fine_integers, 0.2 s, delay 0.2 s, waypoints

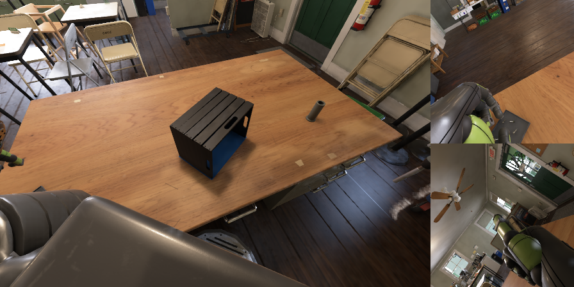R 465 -356 331, 24 95 19, 96 -26 10, 0, tips 66 95 80, 22 45 82, 5 41 76, -11 39 73, -29 49 76. L 89 663 176, 15 18 -97, 66 -75 -4, 6, tips 17 -32 106, 18 -62 108, 7 -44 74, -10 -40 66, -21 -39 60. Base. Camera 88 25 595, 56 21 -80, 35 -94 0
46536,-35582,33098,-11925,-10387,-15688,0,6586,9481,7957,2172,4517,8168,499,4052,7650,-1115,3855,7336,-2902,4936,7618,8916,66347,17619,-28189,-10459,-3039,630,1721,-3157,10646,1785,-6217,10810,650,-4356,7395,-987,-4039,6608,-2092,-3924,5968,0,0,0

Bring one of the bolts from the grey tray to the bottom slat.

46560,-35549,33161,-11902,-10388,-15739,7,6389,9546,8022,2180,4634,7936,499,4079,7178,-1121,3909,6990,-2903,4879,7532,1391,63396,12672,-28229,-13165,-596,647,1723,-3137,10657,1782,-6211,10811,648,-4365,7415,-990,-4058,6588,-2082,-3924,5978,0,8,-2
